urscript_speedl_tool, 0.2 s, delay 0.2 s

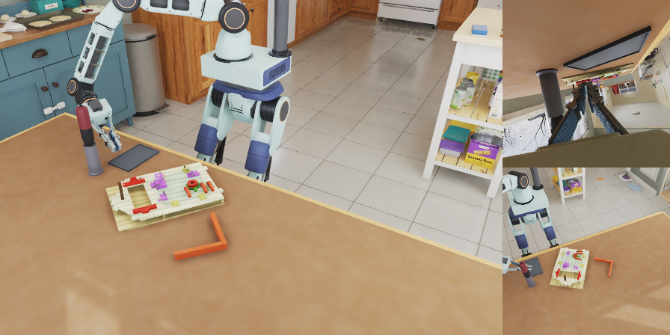R -443 709 1235, 56 39 -73, 79 1 61, 6. Base. Camera 773, 0 54 84, 100 0 0

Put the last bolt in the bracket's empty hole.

speedl(in_tool([-0.205, -0.030, -0.066, -0.23, 0.08, -0.48]), a=5)
rq_move(248)
set_base([0.000, 0.000, 0.00])
